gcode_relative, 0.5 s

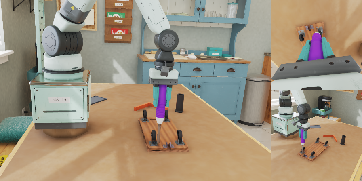R 363 -205 183, -1 -1 -100, -100 3 1, 32. Camera 144 -1026 453, 14 95 -26, 99 -14 4

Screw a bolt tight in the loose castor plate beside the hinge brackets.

G91 G1 X2.1 Y0.4 Z-3.3 A0.0 B0.0 C0.0 S0.4
